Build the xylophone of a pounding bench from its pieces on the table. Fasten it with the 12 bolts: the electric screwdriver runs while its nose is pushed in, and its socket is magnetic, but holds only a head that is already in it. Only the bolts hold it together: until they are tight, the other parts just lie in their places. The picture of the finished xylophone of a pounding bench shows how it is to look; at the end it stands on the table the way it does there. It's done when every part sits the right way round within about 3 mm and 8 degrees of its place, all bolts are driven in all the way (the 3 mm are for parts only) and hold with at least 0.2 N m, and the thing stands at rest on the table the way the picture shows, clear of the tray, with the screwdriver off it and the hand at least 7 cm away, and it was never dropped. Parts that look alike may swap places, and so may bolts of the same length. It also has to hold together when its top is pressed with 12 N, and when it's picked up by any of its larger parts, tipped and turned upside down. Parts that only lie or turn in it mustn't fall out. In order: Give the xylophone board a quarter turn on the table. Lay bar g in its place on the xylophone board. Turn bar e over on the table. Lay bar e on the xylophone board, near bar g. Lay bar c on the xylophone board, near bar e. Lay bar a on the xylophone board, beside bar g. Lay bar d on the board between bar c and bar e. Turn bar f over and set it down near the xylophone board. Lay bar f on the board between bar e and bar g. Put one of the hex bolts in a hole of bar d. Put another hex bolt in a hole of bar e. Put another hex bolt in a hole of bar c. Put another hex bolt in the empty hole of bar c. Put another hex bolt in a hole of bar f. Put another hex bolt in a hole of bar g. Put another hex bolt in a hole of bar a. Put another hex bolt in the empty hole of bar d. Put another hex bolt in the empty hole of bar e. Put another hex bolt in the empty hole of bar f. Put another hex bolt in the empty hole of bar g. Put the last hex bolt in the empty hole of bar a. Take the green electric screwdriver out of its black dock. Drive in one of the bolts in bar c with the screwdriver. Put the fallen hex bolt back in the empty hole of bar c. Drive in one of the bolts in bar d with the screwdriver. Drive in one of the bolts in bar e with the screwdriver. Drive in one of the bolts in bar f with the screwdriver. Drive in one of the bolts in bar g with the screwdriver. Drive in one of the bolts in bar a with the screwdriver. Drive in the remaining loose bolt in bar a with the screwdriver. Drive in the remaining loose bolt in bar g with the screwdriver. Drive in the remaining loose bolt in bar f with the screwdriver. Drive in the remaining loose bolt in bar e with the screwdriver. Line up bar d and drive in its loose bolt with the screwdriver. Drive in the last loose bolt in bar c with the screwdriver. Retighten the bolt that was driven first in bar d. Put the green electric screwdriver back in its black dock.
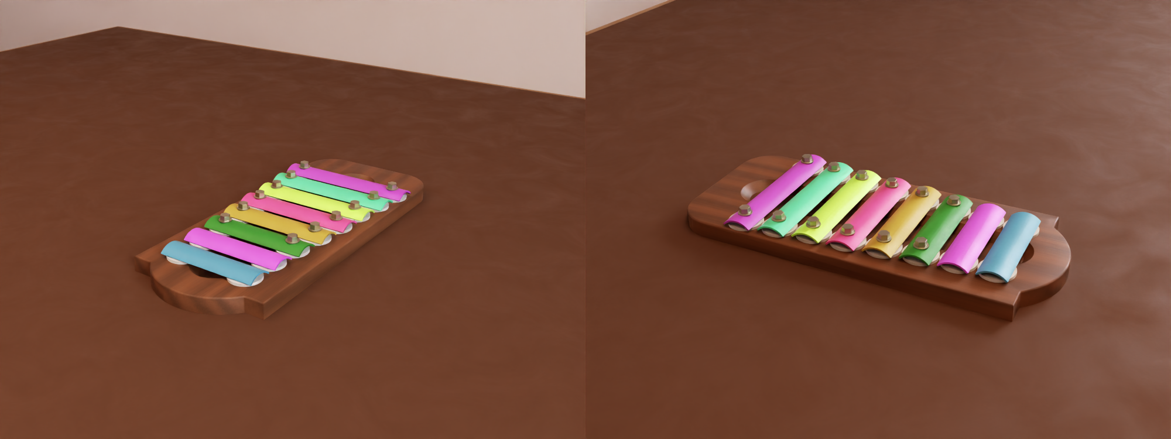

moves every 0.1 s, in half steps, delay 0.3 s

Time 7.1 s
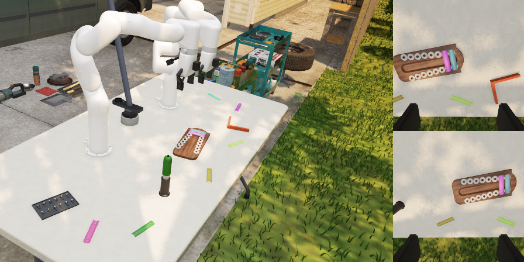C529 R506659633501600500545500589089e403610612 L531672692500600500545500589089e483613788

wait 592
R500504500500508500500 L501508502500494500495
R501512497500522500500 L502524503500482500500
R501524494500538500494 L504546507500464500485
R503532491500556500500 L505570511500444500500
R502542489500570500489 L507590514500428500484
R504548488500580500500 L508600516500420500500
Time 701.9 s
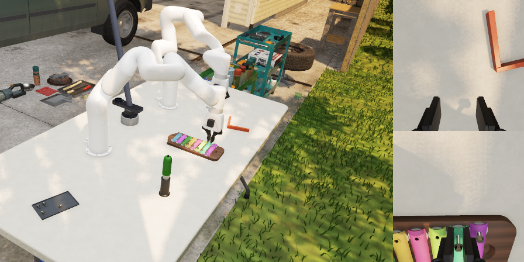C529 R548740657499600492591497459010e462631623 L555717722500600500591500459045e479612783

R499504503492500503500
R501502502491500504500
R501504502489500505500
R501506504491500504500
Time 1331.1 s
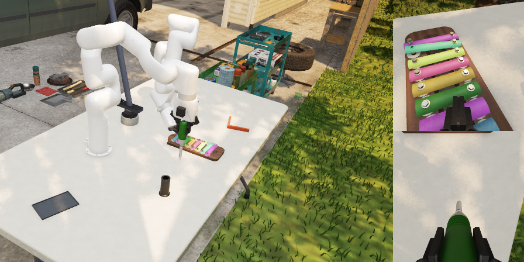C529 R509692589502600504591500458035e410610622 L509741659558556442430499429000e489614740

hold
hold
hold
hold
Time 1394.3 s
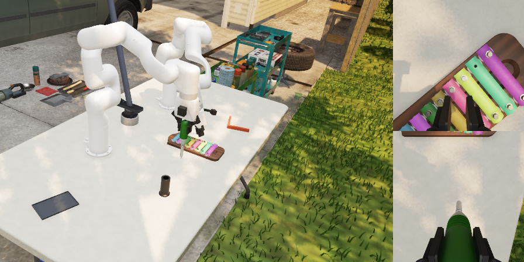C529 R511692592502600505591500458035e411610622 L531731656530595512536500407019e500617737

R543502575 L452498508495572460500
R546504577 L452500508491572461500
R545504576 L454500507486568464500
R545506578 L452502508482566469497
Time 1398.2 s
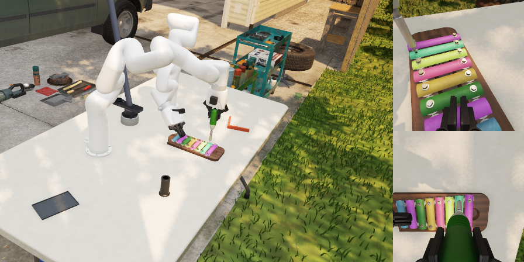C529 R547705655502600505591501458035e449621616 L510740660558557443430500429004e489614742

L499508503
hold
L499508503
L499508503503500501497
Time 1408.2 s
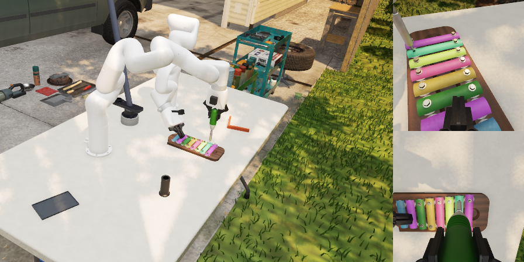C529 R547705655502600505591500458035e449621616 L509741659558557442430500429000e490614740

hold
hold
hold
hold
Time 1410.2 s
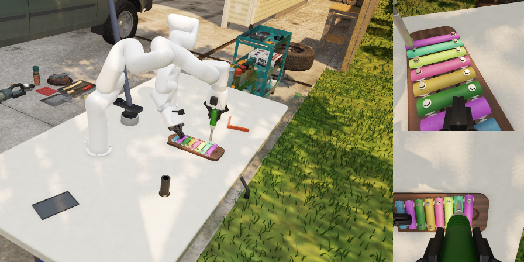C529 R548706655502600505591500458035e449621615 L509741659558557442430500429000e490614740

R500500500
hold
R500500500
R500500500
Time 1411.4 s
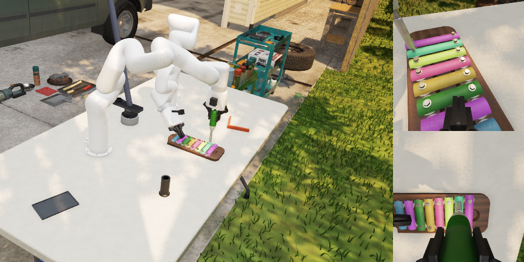C529 R547707655502600505591501458035e449621615 L509741659558557442430500429000e490614740

hold
hold
hold
R500500500
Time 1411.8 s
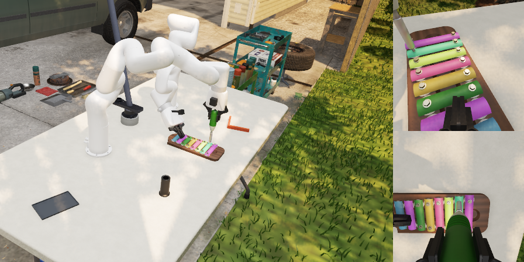C529 R547707655502600505591501458035e449621615 L509741659558557442430500429000e490614740

R500502500
R500504500
R500504500
R500502500
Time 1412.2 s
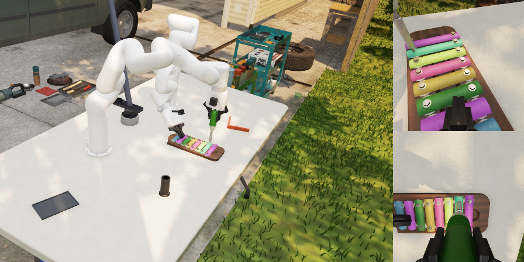C529 R547707655502600505591500458035e449621615 L509741659558557442430500429000e490614740

R500502500
hold
R499500498
hold
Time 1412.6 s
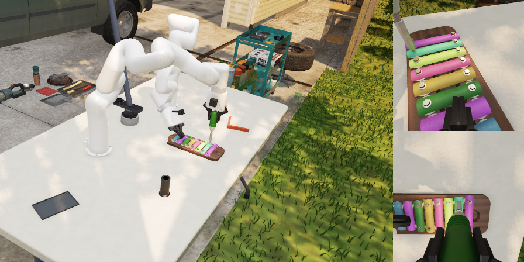C529 R547708655502600505591501458035e450621615 L509741659558557442430500429000e490614740

R502500499
hold
hold
hold
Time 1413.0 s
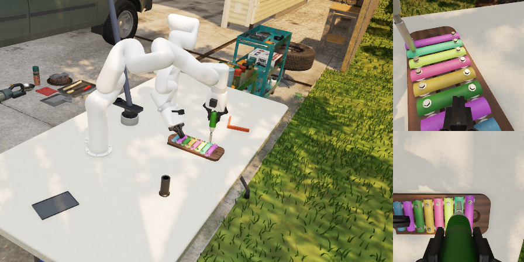C529 R547708655502600505591500458035e450621615 L509741659558557442430500429000e490614740

hold
hold
hold
hold
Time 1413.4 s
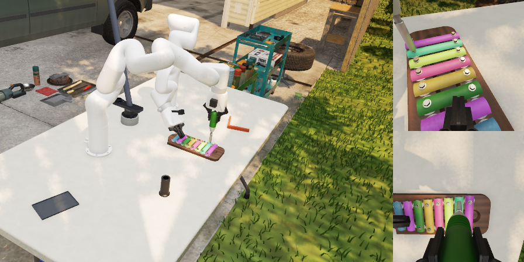C529 R548708655501600505591501458035e450622615 L509741659558557442430500429000e490614740

hold
hold
hold
hold
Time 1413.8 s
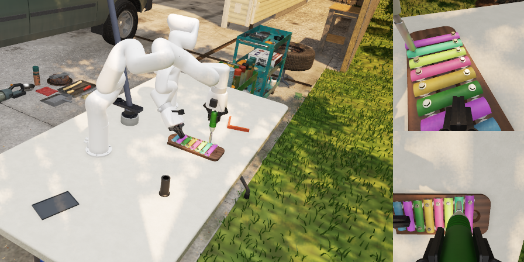C529 R548708655501600505591501458035e450622615 L509741659558557442430500429000e490614740

hold
hold
hold
hold
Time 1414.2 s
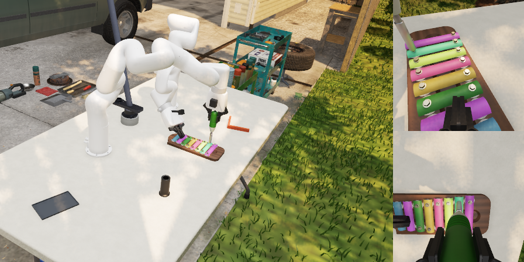C529 R548708655501600505591501458035e450622615 L509741659558557442430500429000e490614740

hold
hold
hold
hold
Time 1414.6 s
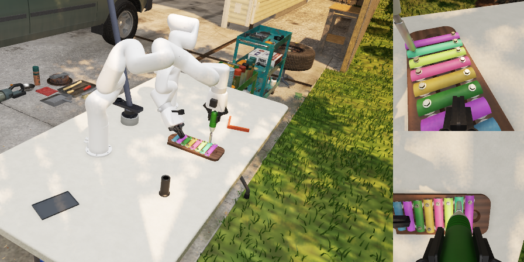C529 R548708655501600505591501458035e450622615 L509741659558557442430500429000e490614740

hold
hold
hold
hold
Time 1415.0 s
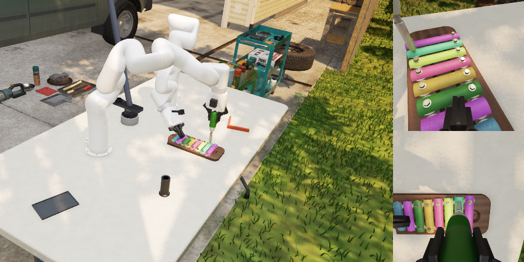C529 R548708655501600505591501458035e450622615 L509741659558557442430500429000e490614740

hold
hold
hold
hold
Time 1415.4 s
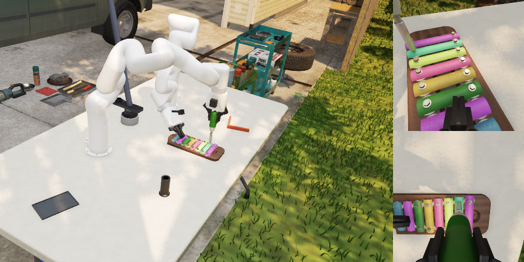C529 R548708655501600505591501458035e450622615 L509741659558557442430500429000e490614740

hold
hold
hold
hold
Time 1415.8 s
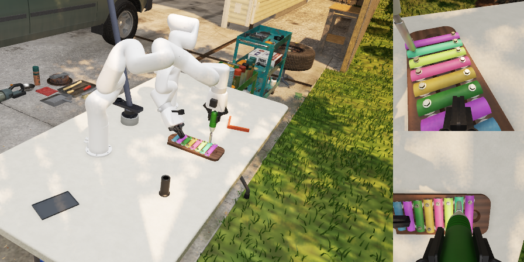C529 R548708655501600505591501458035e450622615 L509741659558557442430500429000e490614740

hold
hold
hold
hold
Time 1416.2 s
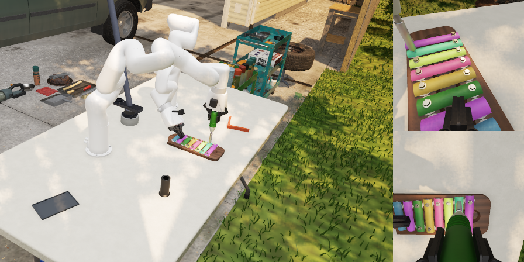C529 R548708655501600505591501458035e450622615 L509741659558557442430500429000e490614740

hold
hold
hold
hold
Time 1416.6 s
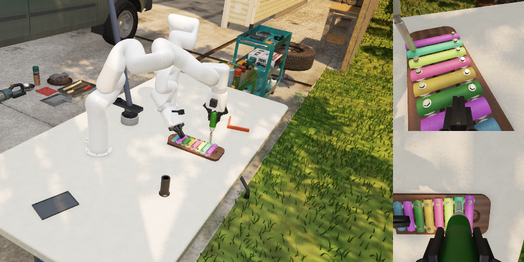C529 R548708655501600505591501458035e450622615 L509741659558557442430500429000e490614740

hold
hold
hold
hold
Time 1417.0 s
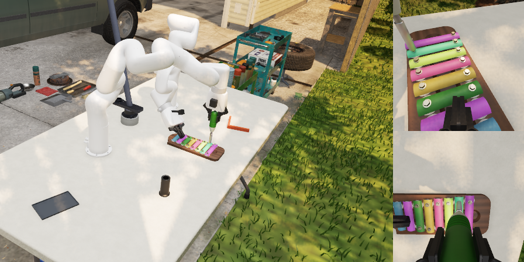C529 R548708655501600505591501458035e450622615 L509741659558557442430500429000e490614740

hold
hold
hold
hold
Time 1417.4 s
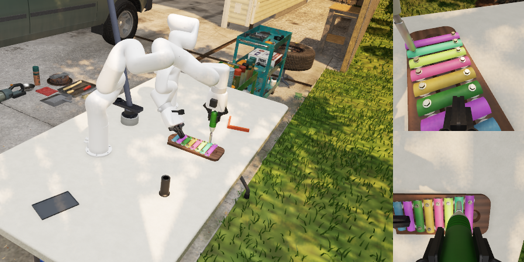C529 R548708655501600505591501458035e450622615 L509741659558557442430500429000e490614740

hold
hold
hold
hold
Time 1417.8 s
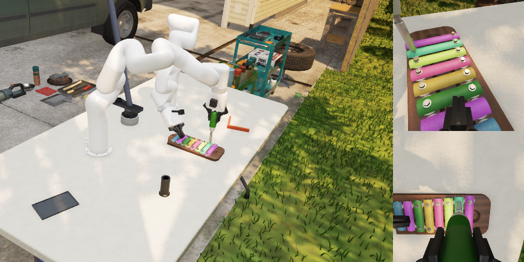C529 R548708655501600505591501458035e450622615 L509741659558557442430500429000e490614740

hold
hold
hold
hold
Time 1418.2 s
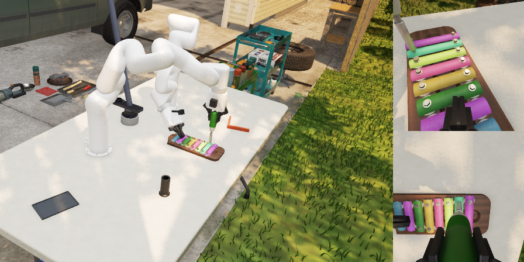C529 R548708655501600505591501458035e450622615 L509741659558557442430500429000e490614740

hold
hold
hold
hold
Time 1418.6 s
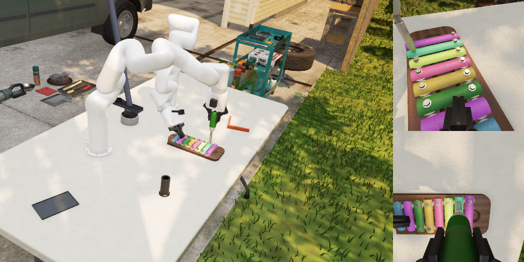C529 R548708655501600505591501458035e450622615 L509741659558557442430500429000e490614740

hold
hold
hold
hold
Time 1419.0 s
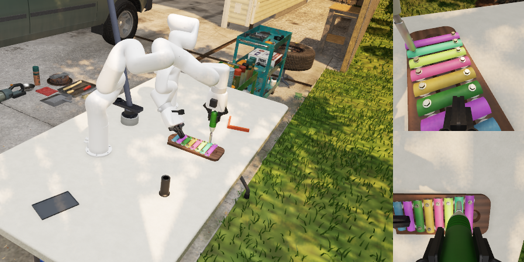C529 R548708655501600505591501458035e450622615 L509741659558557442430500429000e490614740

hold
hold
hold
hold
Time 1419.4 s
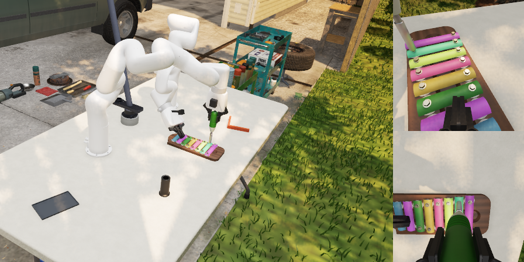C529 R548708655501600505591501458035e450622615 L509741659558557442430500429000e489614740

hold
hold
hold
hold
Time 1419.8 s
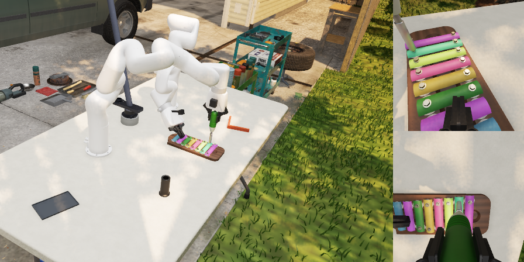C529 R548708655501600505591501458035e450622615 L509741659558557442430500429000e489614740

hold
hold
hold
hold
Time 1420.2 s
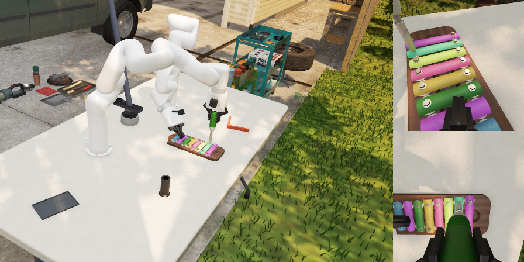C529 R548708655501600505591501458035e450622615 L509741659558557442430500429000e489614740

hold
hold
hold
hold
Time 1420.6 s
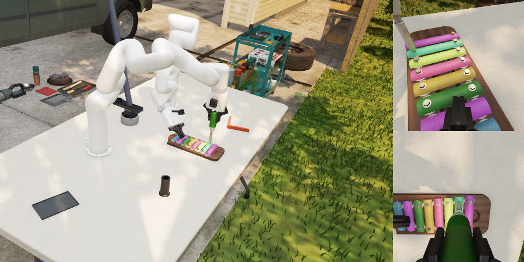C529 R548708655501600505591501458035e450622615 L509741659558557442430500429000e489614740

hold
hold
hold
hold
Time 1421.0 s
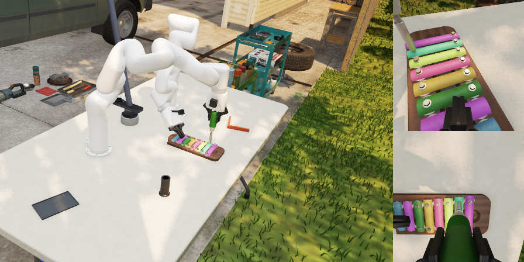C529 R548708655501600505591501458035e450622615 L509741659558557442430500429000e489614740

hold
hold
hold
hold
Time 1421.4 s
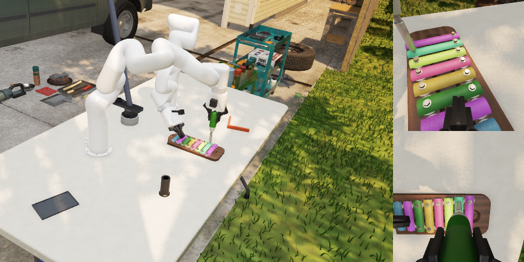C529 R548708655501600505591501458035e450622615 L509741659558557442430500429000e489614740

hold
hold
hold
R500504500
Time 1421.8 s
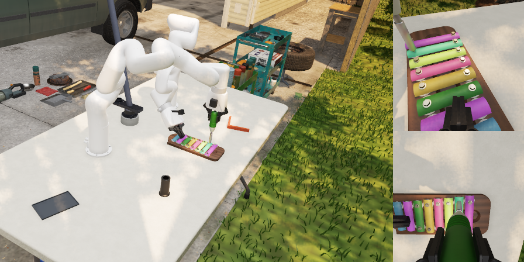C529 R548708655501600505591501458035e450622615 L509741659558557442430500429000e489614740

R500508500
R500510500
hold
R499510498
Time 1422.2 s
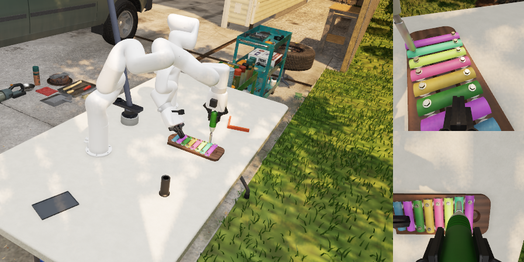C529 R548708655501600505591501458035e450622615 L509741659558557442430500429000e490614740

hold
R500510500
R500510500
hold
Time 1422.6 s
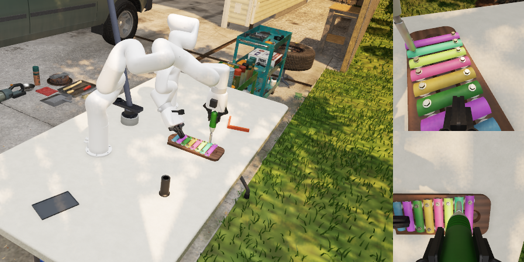C529 R548709655501600505591501458035e450622615 L509741659558557442430500429000e490614740

R499510498
R499510498
hold
R500512500
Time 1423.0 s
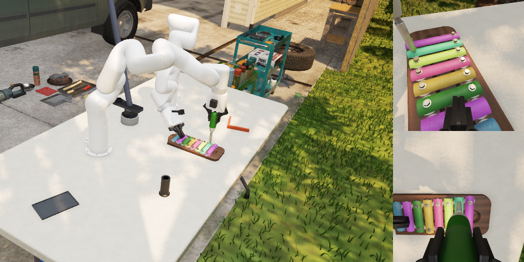C529 R548709655501600505591501458035e450622615 L509741659558557442430500429000e490614740

hold
hold
R499510498
R499512498
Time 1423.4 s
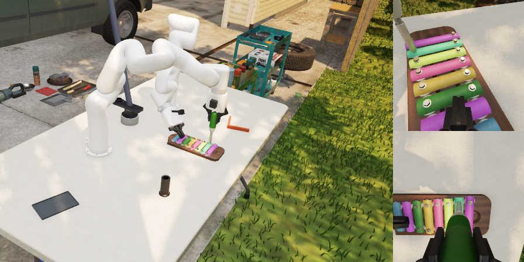C529 R548709655501600505591501458035e450622615 L509741659558557442430500429000e490614740

hold
hold
R499512498
hold
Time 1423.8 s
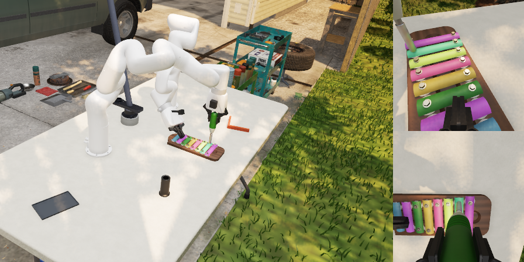C529 R548710655501600505591501458035e451622615 L509741659558557442430500429000e490614740

R500512500
R500512500
R499514498
R499512498
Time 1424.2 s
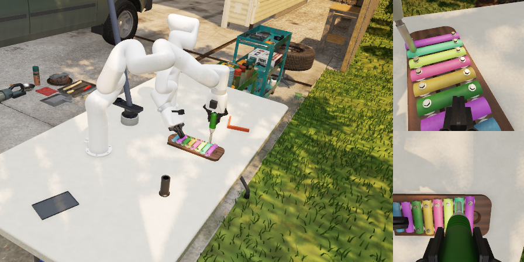C529 R548710655501600505591501458035e451622615 L509741659558557442430500429000e490614740

hold
hold
hold
hold
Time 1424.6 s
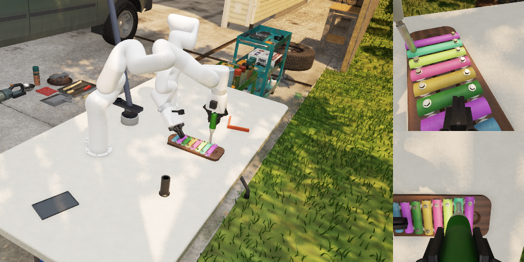C529 R548710655502600505591500459035e451622615 L509741659558557442430500429000e490614740

hold
hold
hold
hold
